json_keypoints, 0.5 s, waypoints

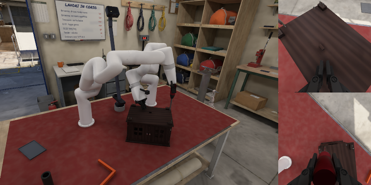R 462 183 360, 22 22 -95, 70 -72 0, 36. L 348 21 208, 58 10 -81, 17 -98 0, 7. Camera 1111 -556 762, -74 52 -42, 55 83 5
{"right": {"points": [434.9, 156.3, 474.3, 442.2, 202.8, 360.3, 481.6, 162.4, 360.3]}, "left": {"points": [278.4, 8.4, 305.1, 350.2, 7.2, 208.0, 345.5, 33.9, 208.0]}}

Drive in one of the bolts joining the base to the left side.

{"right": {"points": [437.6, 157.9, 471.1, 448.5, 200.9, 357.2, 481.1, 167.5, 357.2]}, "left": {"points": [278.4, 8.4, 305.1, 350.3, 6.5, 208.0, 345.4, 34.6, 208.0]}}
